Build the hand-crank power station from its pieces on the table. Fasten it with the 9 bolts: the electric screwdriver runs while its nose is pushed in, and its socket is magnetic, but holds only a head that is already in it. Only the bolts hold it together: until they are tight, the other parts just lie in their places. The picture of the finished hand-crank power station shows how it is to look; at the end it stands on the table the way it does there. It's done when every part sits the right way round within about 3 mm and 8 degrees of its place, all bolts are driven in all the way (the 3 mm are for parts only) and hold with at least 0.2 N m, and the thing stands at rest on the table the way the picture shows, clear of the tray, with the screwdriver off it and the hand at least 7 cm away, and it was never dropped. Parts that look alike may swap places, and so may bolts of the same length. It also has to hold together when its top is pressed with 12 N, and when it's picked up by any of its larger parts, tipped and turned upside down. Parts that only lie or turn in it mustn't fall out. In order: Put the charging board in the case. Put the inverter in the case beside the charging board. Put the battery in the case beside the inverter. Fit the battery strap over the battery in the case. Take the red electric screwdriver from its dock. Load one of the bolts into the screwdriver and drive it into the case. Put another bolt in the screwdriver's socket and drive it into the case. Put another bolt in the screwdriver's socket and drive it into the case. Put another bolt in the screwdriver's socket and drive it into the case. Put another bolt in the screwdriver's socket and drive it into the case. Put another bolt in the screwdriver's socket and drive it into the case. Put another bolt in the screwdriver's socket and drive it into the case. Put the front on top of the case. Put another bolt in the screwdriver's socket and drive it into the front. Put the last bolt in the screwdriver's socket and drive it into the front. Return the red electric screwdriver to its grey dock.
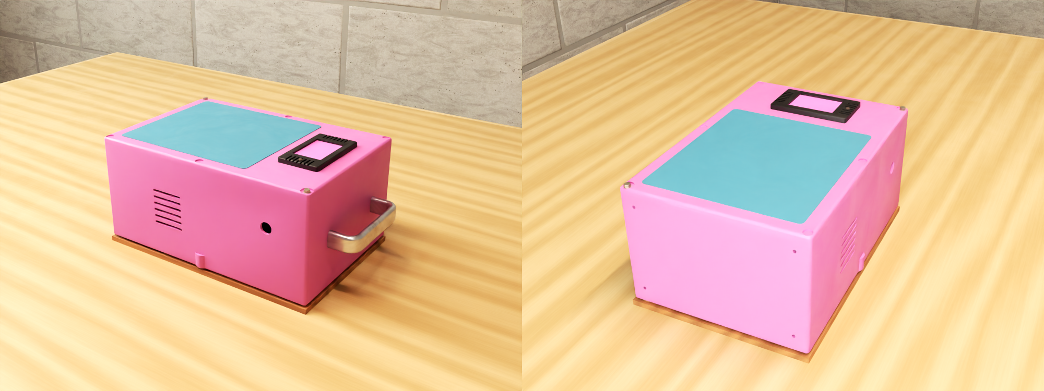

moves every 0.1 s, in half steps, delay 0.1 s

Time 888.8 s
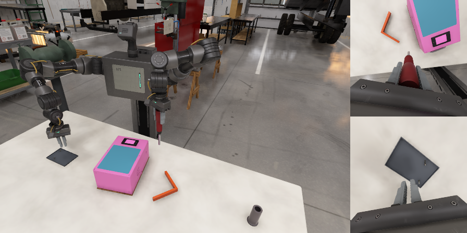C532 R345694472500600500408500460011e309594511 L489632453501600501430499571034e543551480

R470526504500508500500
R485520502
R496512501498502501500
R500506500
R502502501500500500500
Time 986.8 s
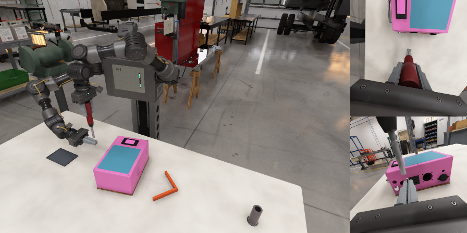C532 R401676460596516475475500403002e302628521 L399630462500600500462500407034e460549481

L502498501
hold
hold
hold
hold
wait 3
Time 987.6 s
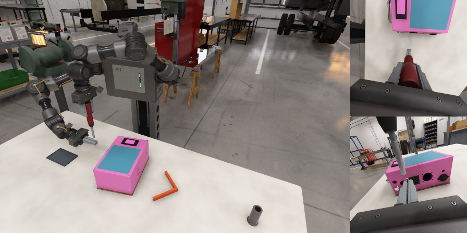C532 R401676460595516475475500403002e302628521 L400630461500600500462500407034e460549481

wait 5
B501500500
B510500500
B524500500
B536500500
L497504487502500499500 B539500500
B531500500
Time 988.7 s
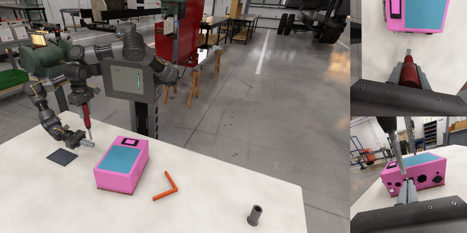C532 R399675451595516475475499403002e300628512 L398629453500600500462499407034e457549472

B516500500
hold
hold
hold
hold
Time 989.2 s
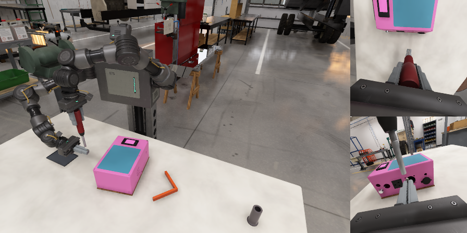C532 R397676443596516475475500403002e297627504 L395630444500600500462501407034e455549464

L497508487
hold
hold
hold
hold
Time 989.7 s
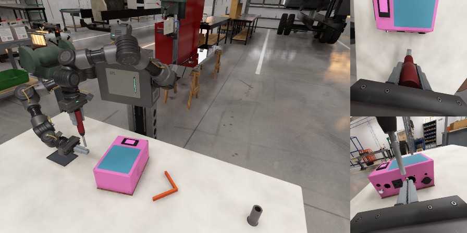C532 R397676442596516475475500403002e298628504 L395630444500600501462501407034e455549463

hold
hold
hold
hold
hold
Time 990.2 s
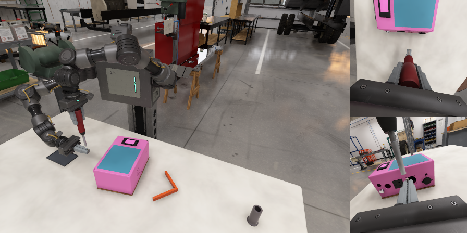C532 R397676442596516475475500403002e298628504 L395630444500600501462501407034e455549464

hold
hold
hold
hold
hold
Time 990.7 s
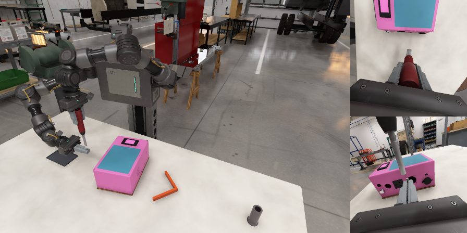C532 R397676442596516475475500403002e298628504 L395630444500600501462501407034e455549464

hold
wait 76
R500498500
R498494501 L501496498
R495490503 L499496496
R493484504
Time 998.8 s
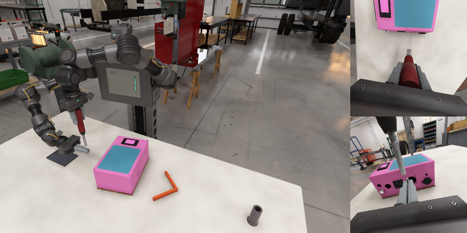C532 R397675443596516475475500403002e298627504 L395630444500600501462501407034e455549464

R492482506 L500498500
R495484505
R499490502
R500494500
hold
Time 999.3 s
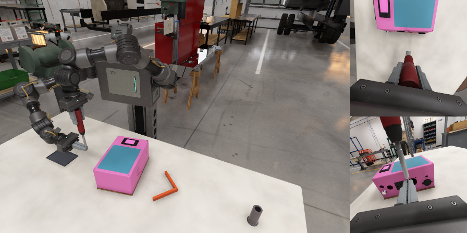C532 R395672443595516475475500403002e296625506 L395630444500600500462500407034e455549464

R499498502
R499496502
hold
R502496501
R501498502
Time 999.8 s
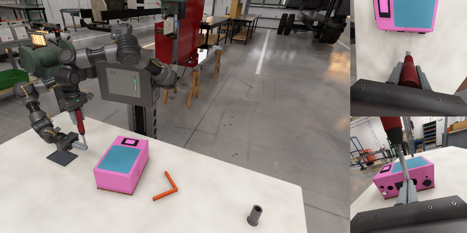C532 R395671443596516475475500403002e296624506 L395630444500600500462501407034e455549464

R499498504
hold
R498496499
R501496496
hold
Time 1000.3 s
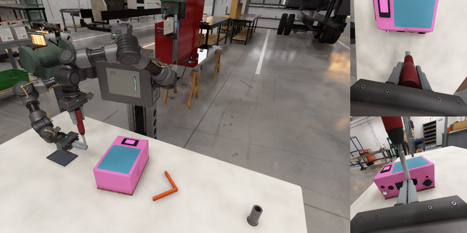C532 R395671444595516475475500403002e295624506 L395630444500600500462500407034e455549464

R506498500
R505498504
R502498507
R496498505 L500500500500502500500
R494498498 L500500500500510500500
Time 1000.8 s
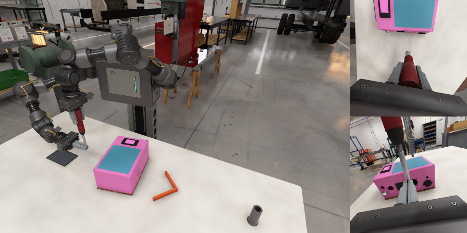C532 R395671444595516475475500403002e295624506 L395630444500600501462501407034e455549464

R497498495 L502500501500518500500
L501500502500530500500
R503498497 L501500502500542500500
R502498501 L501500502500550500500
L499500502500556500500
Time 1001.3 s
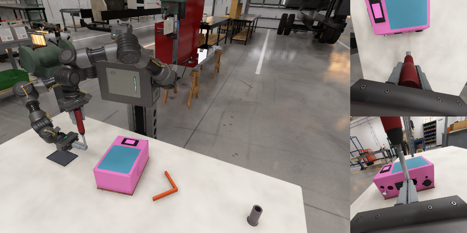C532 R395671443595516475475500403002e295624506 L395630444500600500444500417034e455548465

L499500502500556500500
L500500500498556499500
L502500501500556500500
L504500501500558500500
R502498501 L504500501500558500500e502484515
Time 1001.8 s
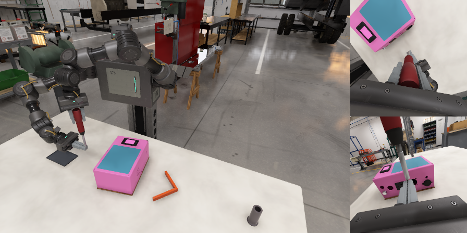C532 R395671443595516475475500403001e295624506 L395630443500600500410500456034e455546467

L501500502500556500500
R501496502 L501500502500556500500
L501500502500556500500
L501498498498558499500
L501498498498558501500
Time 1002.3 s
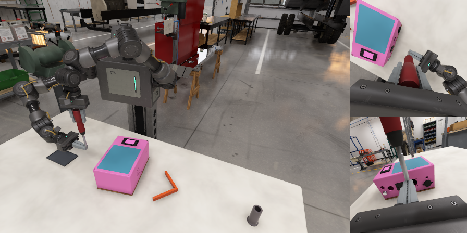C532 R395670444595516475475499403002e295624506 L396630444500600501400500506034e455542470

L502496501498556501500e501496502
L502496501498556499500
L501496498498556499500
R499498502 L501496498500558500500e502498501
L502498501498558499500
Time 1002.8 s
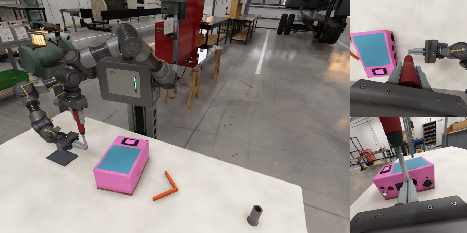C532 R395670443595516475475499403002e295624506 L396630443500600501417500555034e455541472

L502498501498556501500e502500499
L501498498498552501500
L501498498498540499500
R500496500 L499496498498518499500
L500498500498498499500
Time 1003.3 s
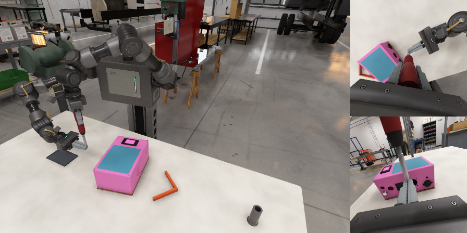C532 R395670444595516475475500403001e295624506 L396630443500600501451499587034e455541472

L500498500
hold
hold
hold
hold
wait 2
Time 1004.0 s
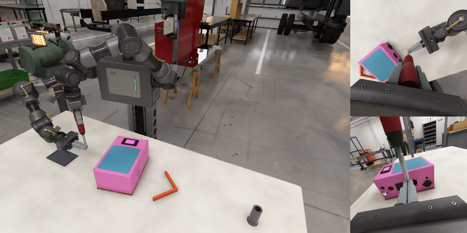C532 R395670443595516475475500403001e295624506 L395630443500600501451499587034e454541472

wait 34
R501500502500500500514
R501500502500500500511
hold
hold
hold
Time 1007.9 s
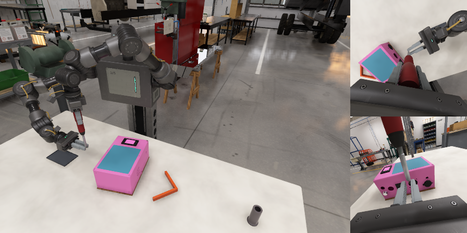C532 R395670444595516475475500403012e295624506 L395630443500600500450500587034e454541472

R498498501
R494500500 L502498499
R487500503 L506496493
R480502505 L513494483
R473504507500500506500 L522492465e519508478
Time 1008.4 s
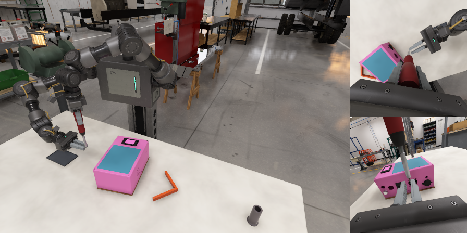C532 R393670444595516475475500403012e295624507 L396630442500600500451500587034e455541472

R466506511503500513500 L533490449499500502500
R452510522507500527500 L544490433
R439516533512500541500 L550488425e525512472
R424518541514500554500 L553486421498500499500e524520467
R414520547516500563500e480406528 L553488421
